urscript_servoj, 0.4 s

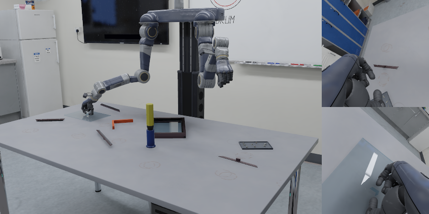R joints 26 16 5 61 -42 -62 78, 405 -510 4, 0 -6 -100, -4 -100 6, 14, tips 17 27 106, 17 68 108, 6 43 74, -10 40 66, -21 40 59. L joints 37 28 8 106 3 -97 -10, 422 489 291, 0 1 -100, -82 -57 0, 13, tips 18 -27 106, 17 -67 108, 6 -44 74, -10 -40 66, -22 -39 60. Torso joints 690. Base. Camera 1884 1194 602, -78 -57 -24, -59 81 -2
servoj([0.4510, 0.2744, 0.0817, 1.0573, -0.7344, -1.0769, 1.3586]) # right
rq_move(217) # right
set_thumb([0.017, 0.027, 0.106]) # right
set_index([0.017, 0.068, 0.108]) # right
set_middle([0.006, 0.043, 0.074]) # right
set_ring([-0.010, 0.040, 0.066]) # right
set_little([-0.021, 0.040, 0.059]) # right
servoj([0.6475, 0.4967, 0.1419, 1.8429, 0.0456, -1.6933, -0.1679]) # left
rq_move(221) # left
set_thumb([0.018, -0.027, 0.106]) # left
set_index([0.017, -0.067, 0.108]) # left
set_middle([0.006, -0.044, 0.074]) # left
set_ring([-0.010, -0.040, 0.066]) # left
set_little([-0.022, -0.039, 0.060]) # left
set_torso([0.690])
set_base([0.000, 0.000, 0.0000])

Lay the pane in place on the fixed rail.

servoj([0.4534, 0.2772, 0.0822, 1.0376, -0.7406, -1.0618, 1.3688]) # right
rq_move(221) # right
set_thumb([0.017, 0.029, 0.106]) # right
set_index([0.018, 0.065, 0.108]) # right
set_middle([0.006, 0.043, 0.075]) # right
set_ring([-0.010, 0.040, 0.067]) # right
rq_move(220) # left
set_little([-0.021, -0.039, 0.060]) # left
set_base([0.000, 0.000, 0.0001])
